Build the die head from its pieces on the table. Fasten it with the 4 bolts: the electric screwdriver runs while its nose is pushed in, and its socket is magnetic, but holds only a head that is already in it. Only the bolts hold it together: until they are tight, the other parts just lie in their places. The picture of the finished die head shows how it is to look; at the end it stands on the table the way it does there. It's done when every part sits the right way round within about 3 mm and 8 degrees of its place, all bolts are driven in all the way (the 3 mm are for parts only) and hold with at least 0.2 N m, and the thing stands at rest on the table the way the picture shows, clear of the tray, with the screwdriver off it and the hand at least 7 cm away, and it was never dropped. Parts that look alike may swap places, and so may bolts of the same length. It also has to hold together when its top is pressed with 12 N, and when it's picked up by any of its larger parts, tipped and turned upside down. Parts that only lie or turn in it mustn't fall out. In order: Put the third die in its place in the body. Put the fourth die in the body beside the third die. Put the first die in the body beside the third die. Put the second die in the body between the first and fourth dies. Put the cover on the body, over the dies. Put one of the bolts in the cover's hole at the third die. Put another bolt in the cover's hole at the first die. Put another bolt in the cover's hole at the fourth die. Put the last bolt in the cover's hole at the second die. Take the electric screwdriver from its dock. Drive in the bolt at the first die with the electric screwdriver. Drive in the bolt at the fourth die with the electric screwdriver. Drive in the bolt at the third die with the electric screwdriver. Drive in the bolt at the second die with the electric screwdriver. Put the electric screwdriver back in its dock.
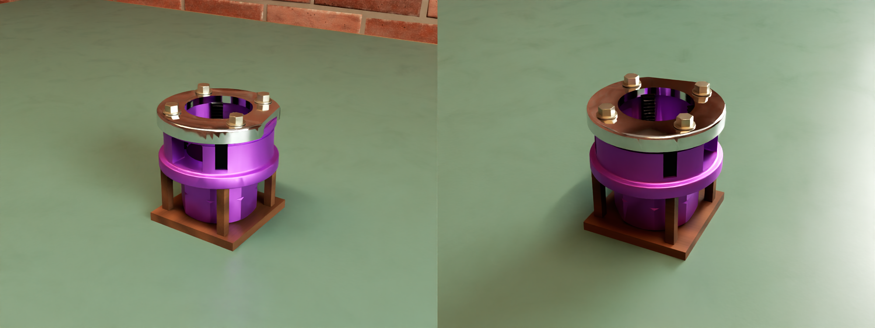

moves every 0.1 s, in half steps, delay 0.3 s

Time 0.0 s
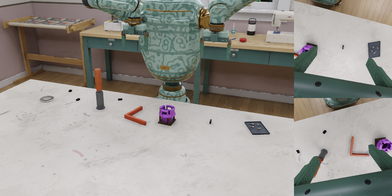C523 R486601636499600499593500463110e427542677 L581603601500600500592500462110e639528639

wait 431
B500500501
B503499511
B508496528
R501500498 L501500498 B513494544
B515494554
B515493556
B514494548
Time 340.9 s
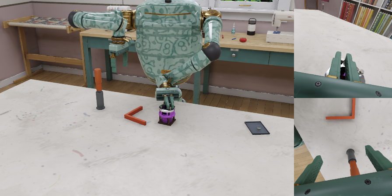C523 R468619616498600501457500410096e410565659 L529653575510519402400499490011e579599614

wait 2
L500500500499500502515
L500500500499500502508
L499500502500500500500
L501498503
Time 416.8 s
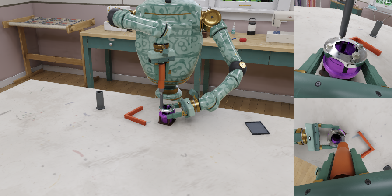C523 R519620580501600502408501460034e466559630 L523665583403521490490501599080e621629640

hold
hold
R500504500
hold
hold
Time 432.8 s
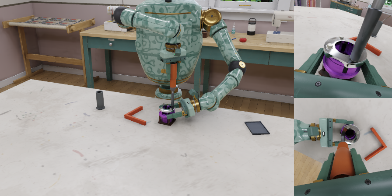C523 R532622587501600501408501460034e473557630 L523665583403521490490501599080e620629640

hold
hold
R499504502
R499506502
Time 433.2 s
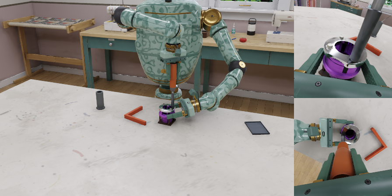C523 R532622587501600501408501460034e473557630 L523665583403521490490501599080e620629640

hold
R499504502
hold
hold
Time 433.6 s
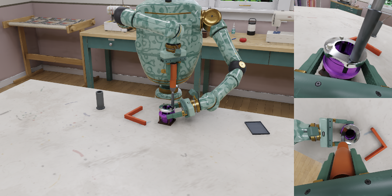C523 R532622587501600501408501460034e473557630 L523665583403521490490501599080e620629640

R499506502
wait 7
Re507484503
hold
hold
hold
hold
hold
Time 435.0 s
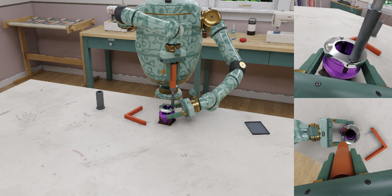C523 R532622587501600501408501460034e474555630 L523665583403521490490501599080e621629640

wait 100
R499502502
R499482502
R494462504
R469456513500494500500
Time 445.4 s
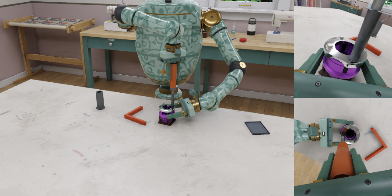C523 R532622587501600501408501460034e474555630 L523665583403521490490501599080e621629640

R436462524500486500500
R415478534500482500500
R406490539502480501500
R404496539502480501500
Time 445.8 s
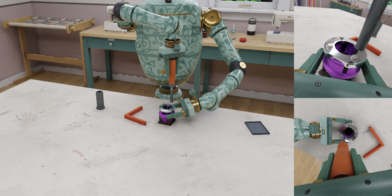C523 R528616589501600501410501457034e466549632 L523665583403521490490501599080e621629640

R402496538502480501500 L500498500500500500526
R402496540502478501500
R403496540501478503500
R402494540499480502500
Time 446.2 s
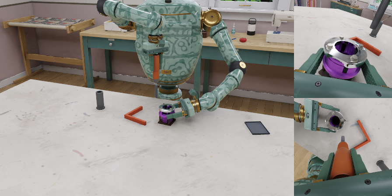C523 R510614596501600501416501446034e450546636 L523665583403521490490501599080e621629640

R402494540500480500500 L501498503
R401496542502478501500 L506484502
R403496540502478501500 L514464502
R403494540502480501500 L525442502
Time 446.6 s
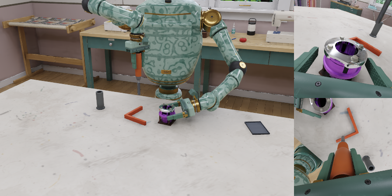C523 R486613606500600501427501432034e426544650 L523665583403521490490500599106e621629640

R403494540502480501500 L533424503
R402496540501480503500 L543416500
R403498540501480503500 L549414496
R409498538500480500500 L547420496
